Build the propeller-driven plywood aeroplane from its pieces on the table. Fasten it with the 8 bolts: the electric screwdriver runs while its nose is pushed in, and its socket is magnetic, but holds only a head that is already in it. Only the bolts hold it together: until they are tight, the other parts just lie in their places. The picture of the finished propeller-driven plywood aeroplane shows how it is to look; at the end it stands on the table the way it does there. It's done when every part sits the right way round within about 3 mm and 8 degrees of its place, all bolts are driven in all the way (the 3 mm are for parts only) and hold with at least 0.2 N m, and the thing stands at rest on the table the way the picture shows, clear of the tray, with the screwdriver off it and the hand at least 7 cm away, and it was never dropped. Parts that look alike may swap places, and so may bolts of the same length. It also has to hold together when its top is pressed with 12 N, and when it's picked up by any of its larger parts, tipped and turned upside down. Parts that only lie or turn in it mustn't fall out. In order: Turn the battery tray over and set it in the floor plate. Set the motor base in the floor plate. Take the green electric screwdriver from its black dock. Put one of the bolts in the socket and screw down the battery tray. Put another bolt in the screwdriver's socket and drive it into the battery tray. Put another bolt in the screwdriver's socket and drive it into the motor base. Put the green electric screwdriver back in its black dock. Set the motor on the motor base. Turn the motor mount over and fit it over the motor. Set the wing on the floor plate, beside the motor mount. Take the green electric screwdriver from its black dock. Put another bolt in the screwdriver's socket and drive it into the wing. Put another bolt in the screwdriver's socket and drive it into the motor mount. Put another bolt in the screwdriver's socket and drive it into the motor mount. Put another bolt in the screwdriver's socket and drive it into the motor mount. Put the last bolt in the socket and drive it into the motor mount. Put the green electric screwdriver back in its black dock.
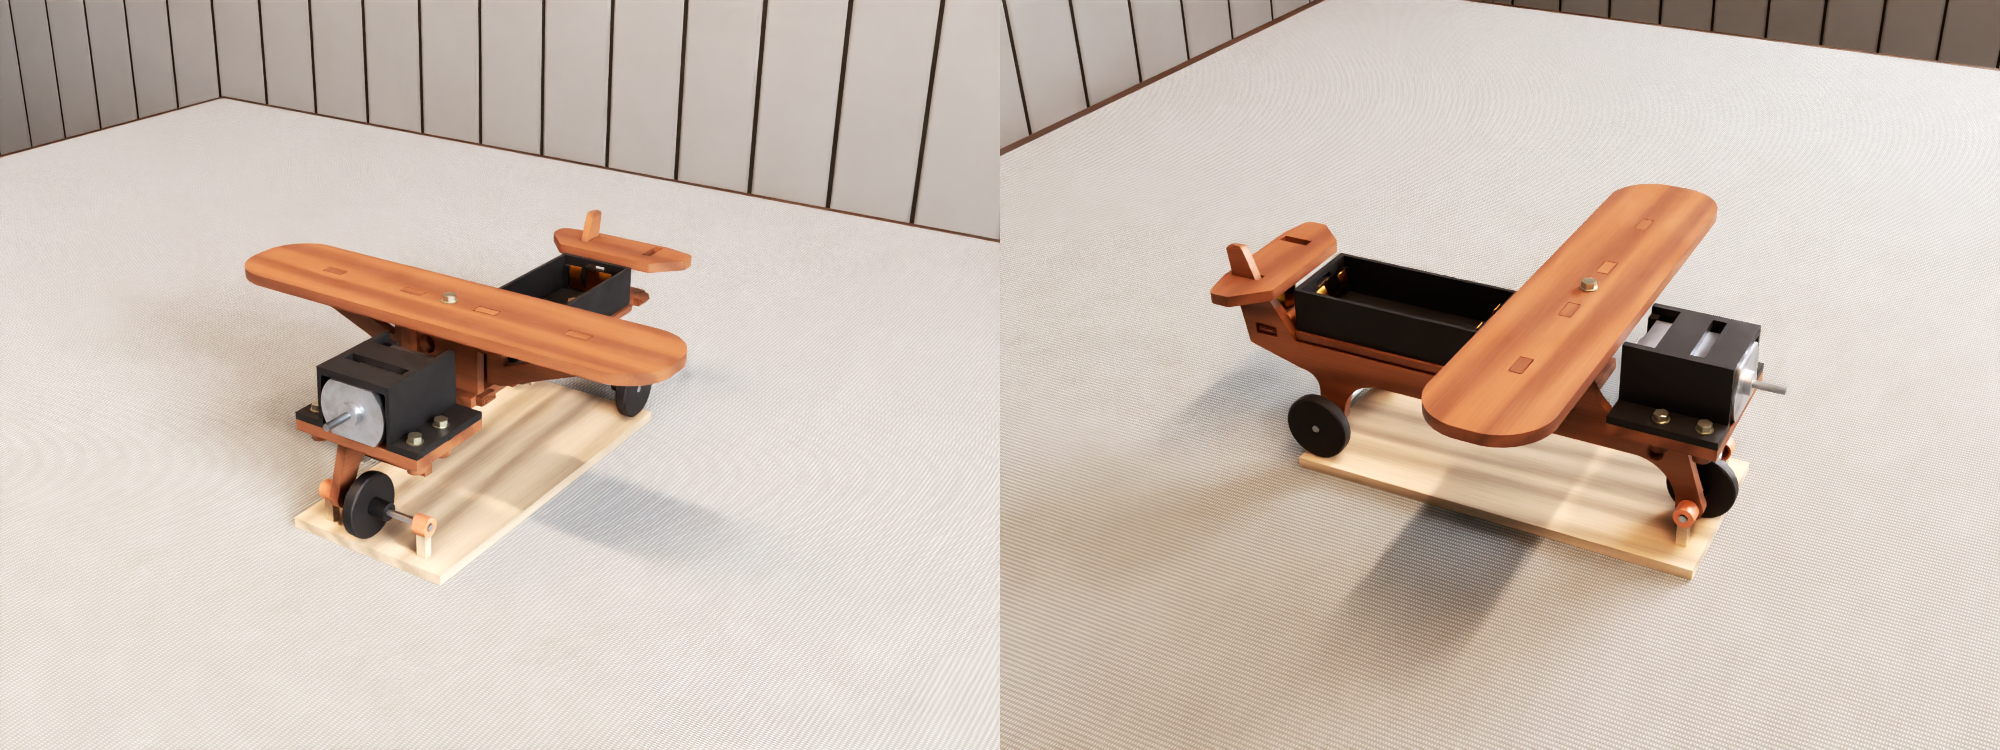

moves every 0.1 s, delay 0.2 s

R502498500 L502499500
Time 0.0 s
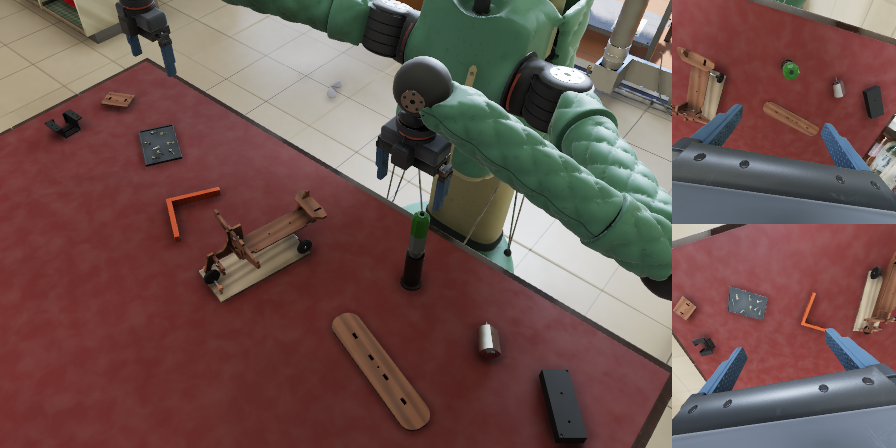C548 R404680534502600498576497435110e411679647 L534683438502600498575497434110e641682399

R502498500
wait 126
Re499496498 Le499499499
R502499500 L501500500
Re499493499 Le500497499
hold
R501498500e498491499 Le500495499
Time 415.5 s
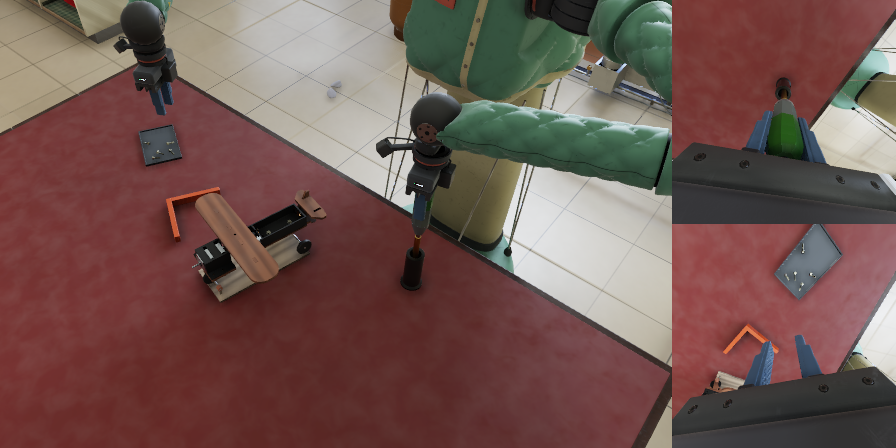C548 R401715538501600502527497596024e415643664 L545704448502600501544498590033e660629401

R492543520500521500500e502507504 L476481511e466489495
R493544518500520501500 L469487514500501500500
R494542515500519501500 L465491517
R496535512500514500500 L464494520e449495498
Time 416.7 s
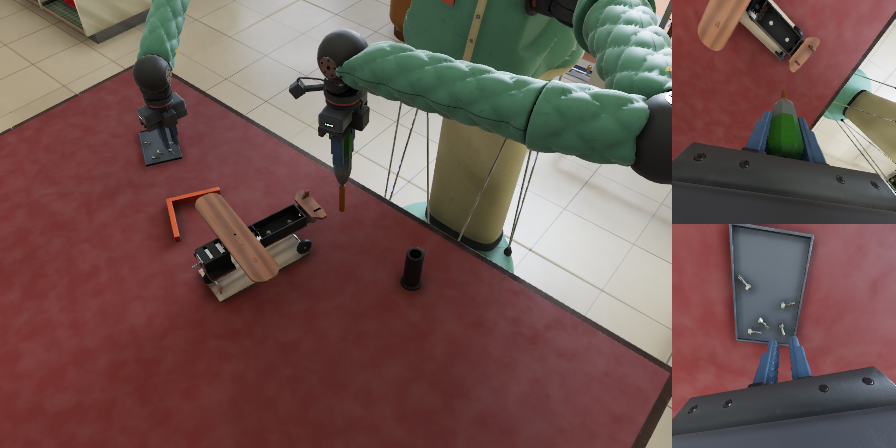C548 R394754554502600502576498565012e418651669 L505688467502600501545498589033e609618401

L463493521
L464493519
L462492519500501500500
L462493519e454499519
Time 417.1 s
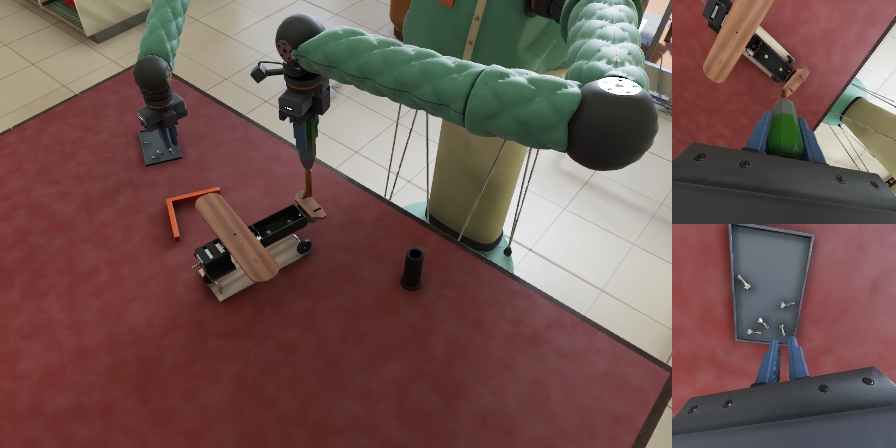C548 R394755554502600502576498565012e418651669 L487685476502600501547498588033e590616406

L462492520
L463491519
L464491519500501501500
L465492518
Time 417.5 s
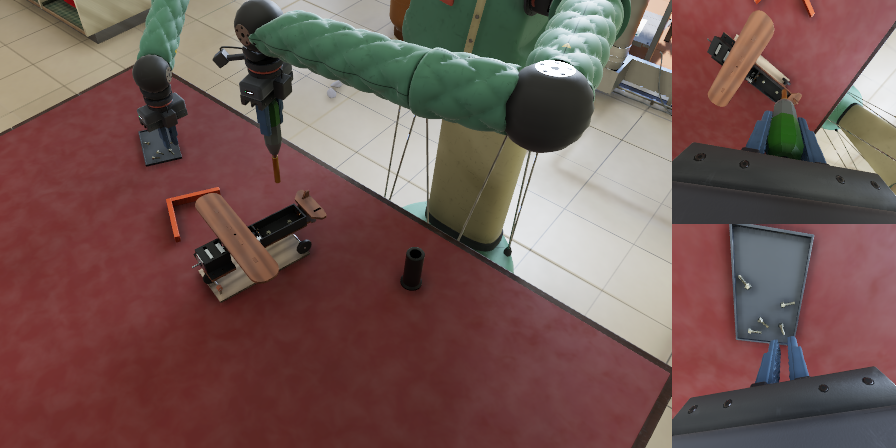C548 R394754553502600502576498565012e418650669 L470683484502600501547498588033e572615413

L464493519
R501498500 L467494518
L471493515500501501500
L481494510
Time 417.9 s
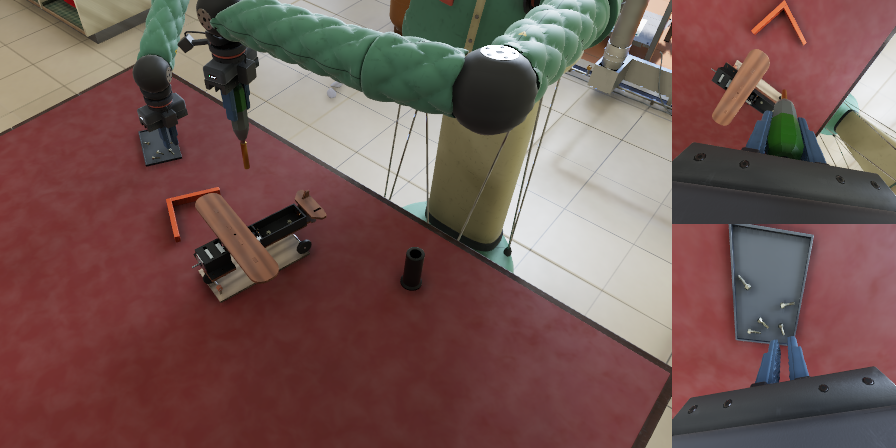C548 R394754554502600502576498565012e418651669 L453681492502600501548498588033e556615422

L490495505
L496497502
L500497500
hold
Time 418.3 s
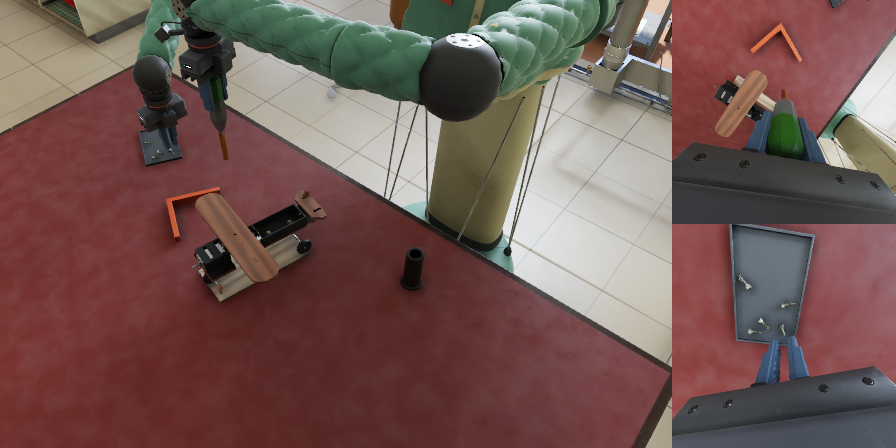C548 R394754554502600502576498565012e418651669 L442679497502600501549498587033e548615429

hold
hold
hold
hold
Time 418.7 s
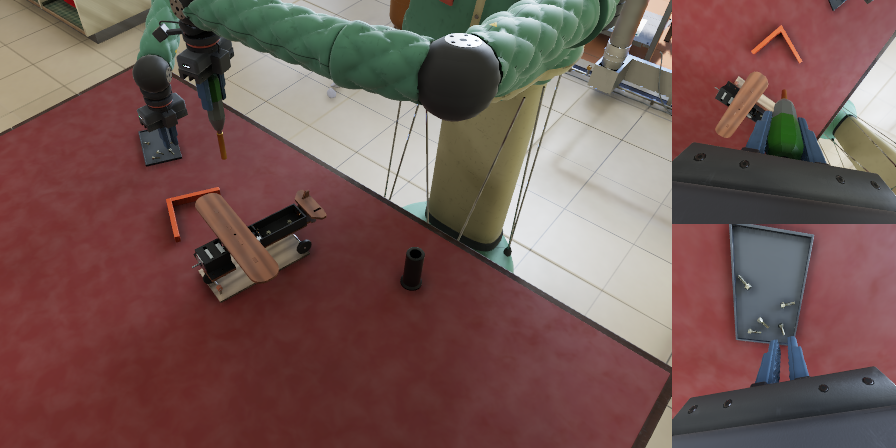C548 R394754554502600502576498565012e418651669 L442679497501600501549498587033e548615429

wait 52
R501499500500499500500
R500501501
R499504503500499500500
R498508504500498500500
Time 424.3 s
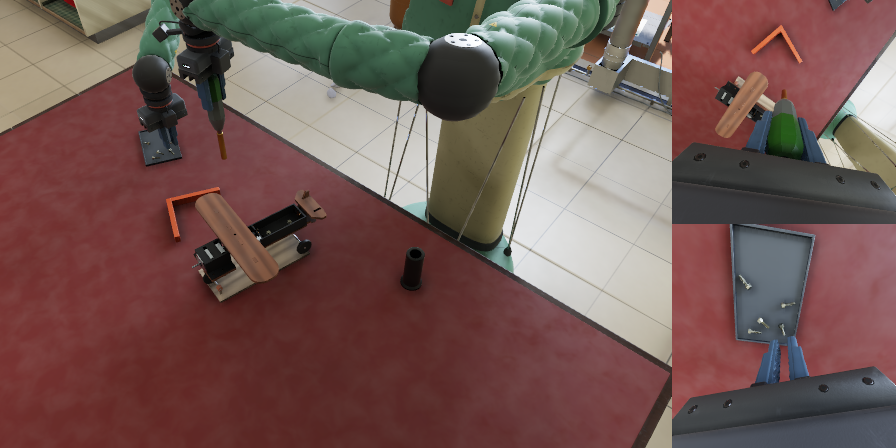C548 R394755554502600502575497566012e418651669 L442679497501600501549498587033e548615429

R498509503499498500500
R499509502499498500500
R500508502
R500505500
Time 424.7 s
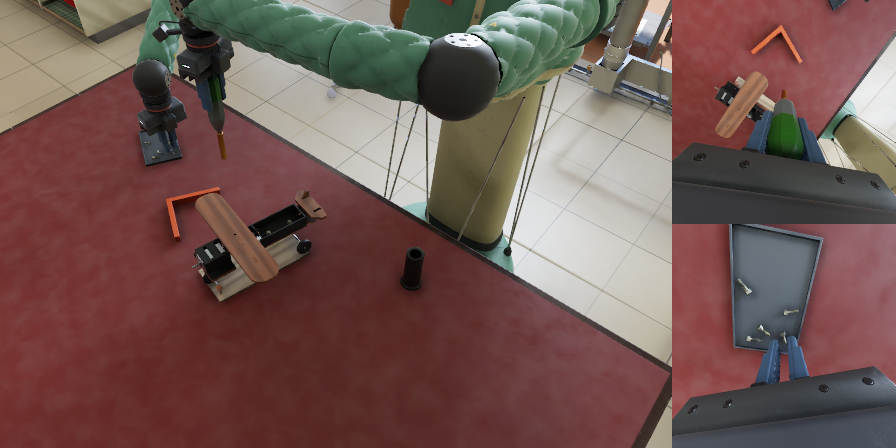C548 R392759555502600501574498568012e418652669 L442679497501600501549498587033e548615429

hold
R501499500
R501499500500500501496
R501498500
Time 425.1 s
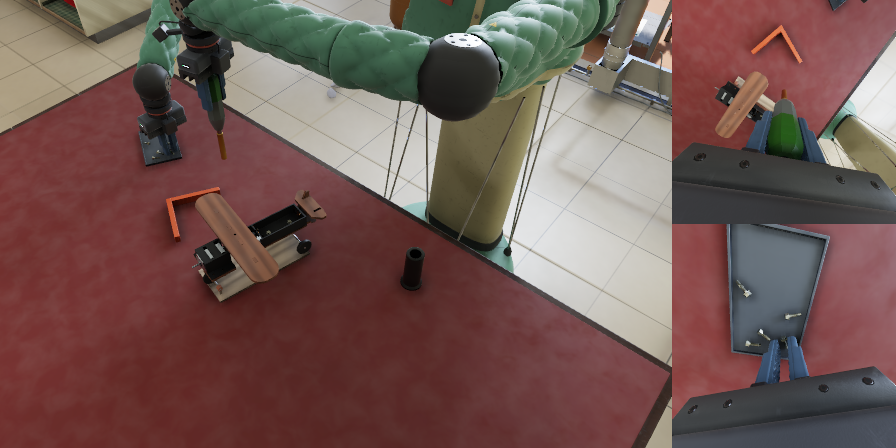C548 R392761555502600501573498568012e418652668 L442679497501600501549498587033e548615429

hold
hold
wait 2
R501498500500501500500
R501498501500506500500
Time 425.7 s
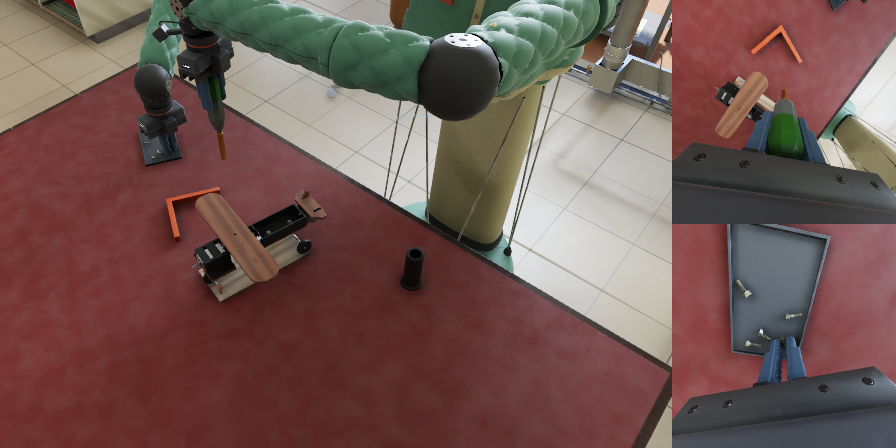C548 R392761555502600501573498568009e418652668 L442679497501600501549498587033e548615429

R501498501500510500500
R501497501500511500500
R501497500500511500500
R501498500500511500500
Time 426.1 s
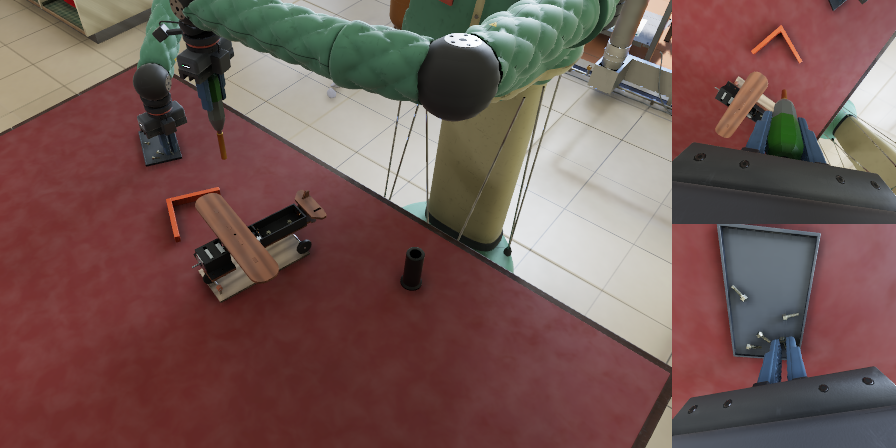C548 R392761555502600501580498560009e418653668 L442679497501600501549498587033e548615429

R501499499500511500500
R501499499500511500500
R501499500500510500504
R501498500500506500500
